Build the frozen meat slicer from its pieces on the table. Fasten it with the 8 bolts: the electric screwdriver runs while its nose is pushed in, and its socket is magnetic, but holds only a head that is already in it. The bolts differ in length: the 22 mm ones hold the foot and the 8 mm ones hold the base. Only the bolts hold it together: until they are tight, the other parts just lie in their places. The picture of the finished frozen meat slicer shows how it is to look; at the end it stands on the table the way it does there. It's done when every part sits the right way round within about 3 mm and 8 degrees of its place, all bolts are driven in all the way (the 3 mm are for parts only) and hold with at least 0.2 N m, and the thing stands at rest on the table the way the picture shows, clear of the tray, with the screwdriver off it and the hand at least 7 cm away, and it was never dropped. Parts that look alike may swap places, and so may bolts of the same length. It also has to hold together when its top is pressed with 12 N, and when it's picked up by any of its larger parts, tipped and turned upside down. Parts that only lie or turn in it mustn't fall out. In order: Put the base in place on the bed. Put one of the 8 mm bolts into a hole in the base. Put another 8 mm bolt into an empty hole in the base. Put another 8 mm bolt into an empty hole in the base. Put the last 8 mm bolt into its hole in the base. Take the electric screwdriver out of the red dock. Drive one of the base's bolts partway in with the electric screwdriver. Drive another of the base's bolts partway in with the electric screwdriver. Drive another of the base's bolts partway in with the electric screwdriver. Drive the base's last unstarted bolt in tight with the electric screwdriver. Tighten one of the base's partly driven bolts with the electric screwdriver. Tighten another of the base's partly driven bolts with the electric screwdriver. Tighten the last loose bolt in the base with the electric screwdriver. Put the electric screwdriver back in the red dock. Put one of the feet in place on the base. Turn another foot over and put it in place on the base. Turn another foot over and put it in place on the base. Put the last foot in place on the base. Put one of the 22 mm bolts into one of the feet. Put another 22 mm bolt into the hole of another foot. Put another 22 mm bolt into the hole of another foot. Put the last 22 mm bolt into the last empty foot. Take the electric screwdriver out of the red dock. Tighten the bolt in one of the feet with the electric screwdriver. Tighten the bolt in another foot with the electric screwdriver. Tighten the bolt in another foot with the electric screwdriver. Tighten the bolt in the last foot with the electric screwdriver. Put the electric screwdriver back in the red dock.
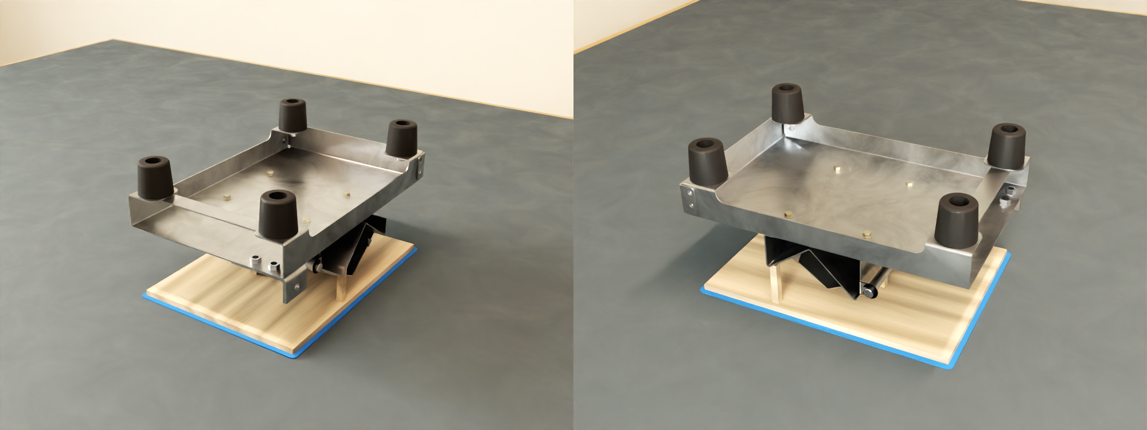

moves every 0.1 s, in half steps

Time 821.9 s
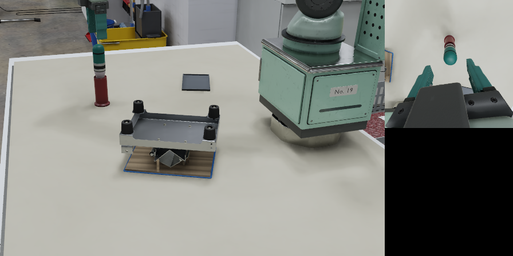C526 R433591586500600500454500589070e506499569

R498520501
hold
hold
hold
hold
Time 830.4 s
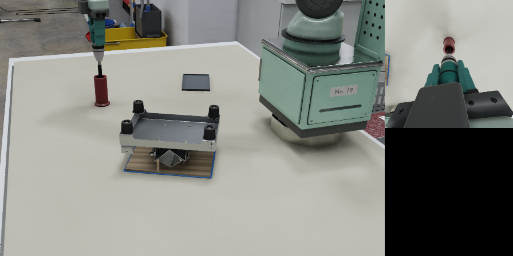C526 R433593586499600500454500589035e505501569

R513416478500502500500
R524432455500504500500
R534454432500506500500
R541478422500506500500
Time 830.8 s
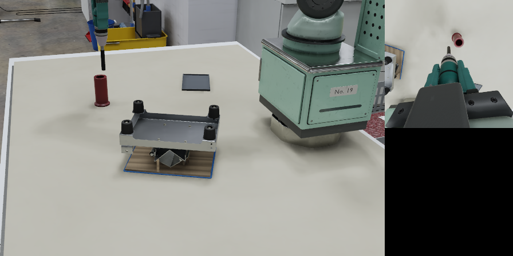C526 R439581575499600500457500590035e512490564

R546490415500506500500
R550492413500506500500
R548492414500508500500
R546494415499508498500
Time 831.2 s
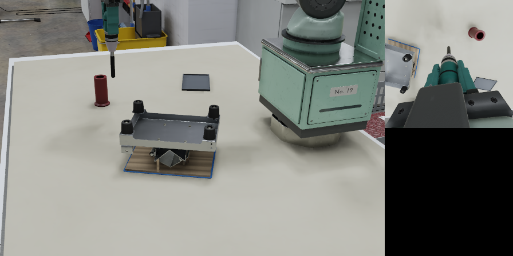C526 R449580557498600500462499592035e519481554

R544494415499506498500
R545492416500506500500
R546490418502506499500
R546492418500506500500
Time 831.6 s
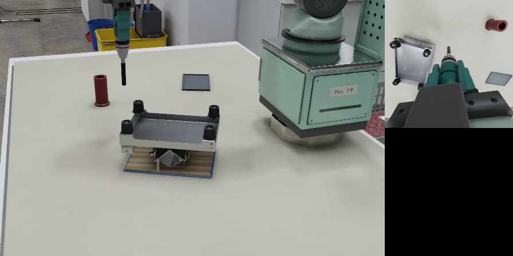C526 R458579539499600500466499594035e526476546

R543494420499506498500
R537494430499506498500
R530496443500504500500
R526500451500504500500
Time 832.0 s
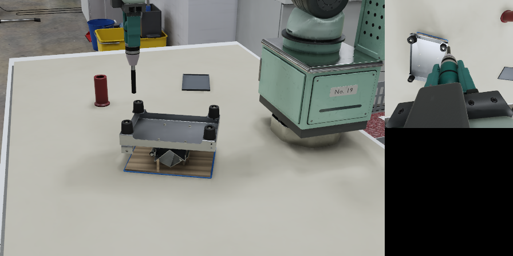C526 R466578525499600500469500595035e531473540

R519508468
R511514482
R504512495
hold
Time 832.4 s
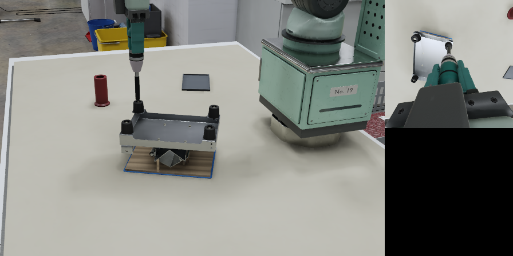C526 R468581522499600500470500595035e532473538

hold
R500498500
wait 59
R500500500
R502502499
R502502499
hold
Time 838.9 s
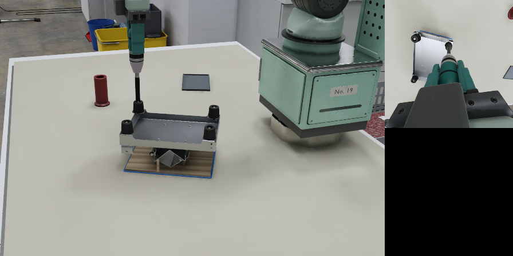C526 R468581522499600500470500595035e531473538

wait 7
R500500500
R500504500
R502508499
R502508499
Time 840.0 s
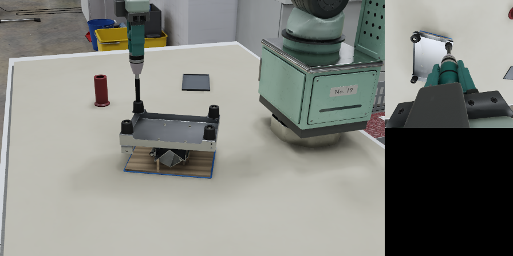C526 R468582522499600500470500595035e531474538

R500508500
R501510502
R501506502
hold
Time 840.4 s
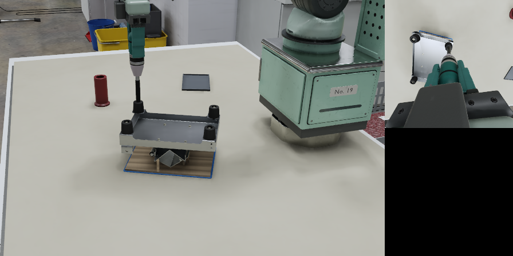C526 R468583522500600500470500595035e530474537

R500506500
hold
R502506499
hold
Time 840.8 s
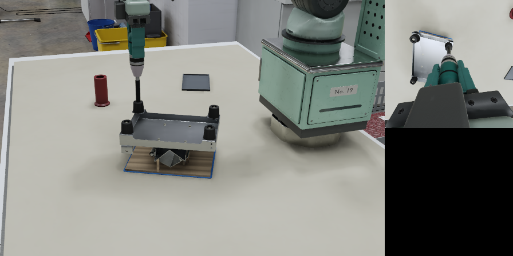C526 R468584522500600500470500595035e530474537

R501506502
R501506502
hold
R502508499
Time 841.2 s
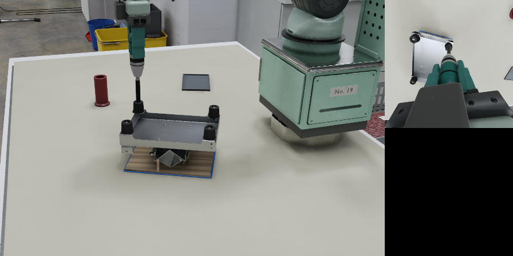C526 R468584522499600500470500595035e530474537

hold
hold
hold
hold
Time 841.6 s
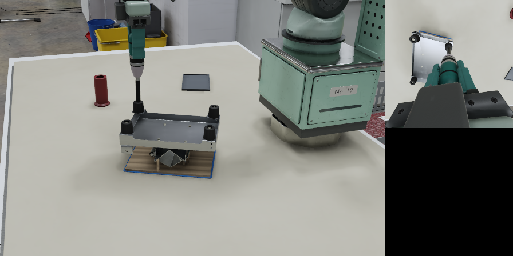C526 R468584522499600500470500595035e530474537

hold
hold
R501508502
hold
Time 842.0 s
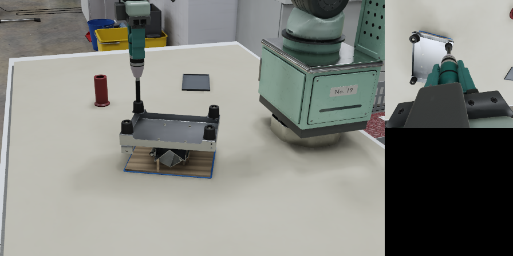C526 R468584522499600500470500595035e530474537

hold
hold
hold
hold
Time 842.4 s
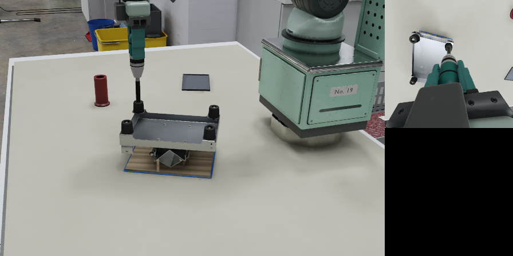C526 R468584522499600500470500595035e530474537

R502508499
hold
hold
hold
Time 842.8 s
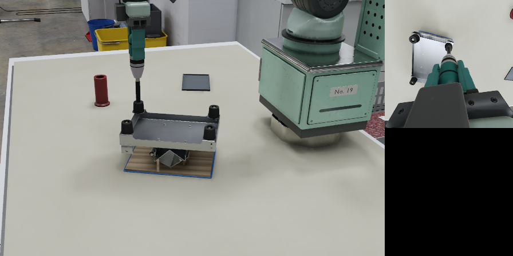C526 R468585522499600500470500595035e530474537

hold
R501508502
hold
hold
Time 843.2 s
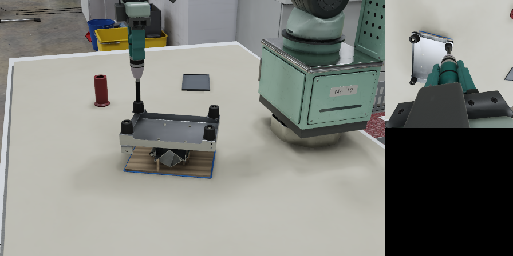C526 R468585522499600500470500595035e530475537

hold
hold
hold
R503508500
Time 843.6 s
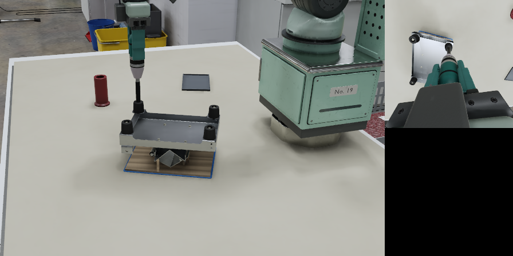C526 R468585522499600500470500595035e530475537

hold
hold
hold
hold
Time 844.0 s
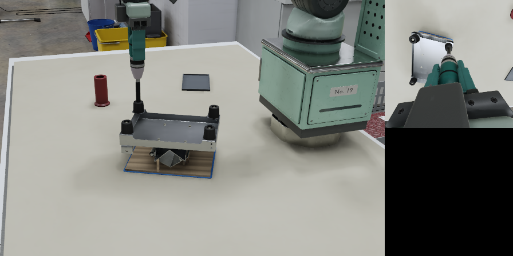C526 R468585522499600500470500595035e530474537

hold
hold
R500508500
hold
